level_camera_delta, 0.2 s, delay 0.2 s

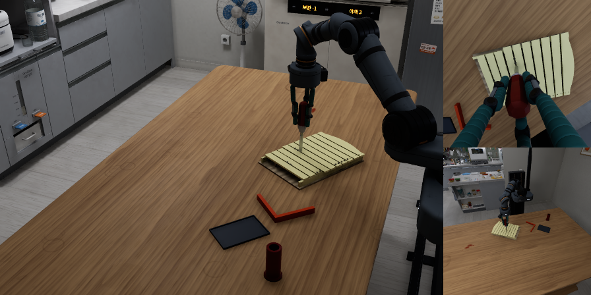R 260 789 1582, 1 100 1, 43 -2 90, 32. Base. Camera 945, -1 49 87, 100 2 0

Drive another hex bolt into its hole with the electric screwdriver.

R500506500500500500487 B500500500
